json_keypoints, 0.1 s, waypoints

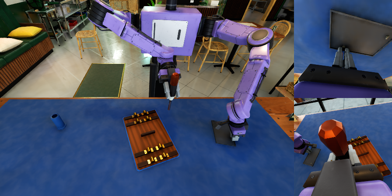R 514 28 228, 82 22 -53, 26 -97 0, 35. L 568 372 20, 1 34 -94, -100 5 0, 9. Base. Camera 989 -58 634, -74 -5 -68, -9 100 2
{"right": {"points": [415.5, 1.5, 292.2, 506.4, 54.3, 228.1, 520.7, 1.1, 228.2]}, "left": {"points": [565.9, 331.7, 132.7, 553.0, 373.1, 19.8, 582.0, 371.7, 19.8]}, "base": [0.0, 0.0, 0.000]}

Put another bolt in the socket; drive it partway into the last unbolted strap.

{"right": {"points": [415.1, 0.3, 293.4, 506.8, 49.8, 229.7, 519.2, 5.5, 229.7]}, "left": {"points": [566.1, 331.0, 133.1, 554.2, 372.4, 20.3, 581.3, 371.1, 20.2]}}
